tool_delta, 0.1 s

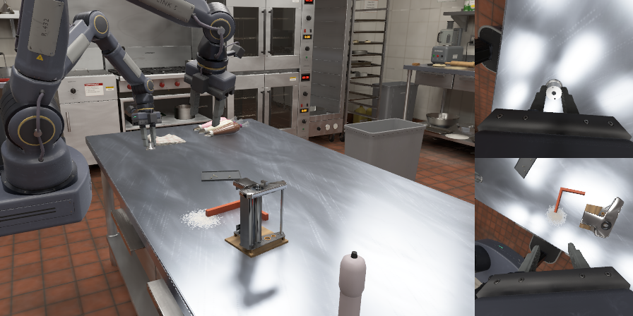R -78 196 977, -16 94 32, 80 31 -51, 56. L -350 431 1599, 11 97 -23, 63 11 77, 29. Base. Camera 529, 0 30 96, 100 0 0

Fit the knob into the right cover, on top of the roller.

R511481505511505516500 L452473500507486490471 B500500500
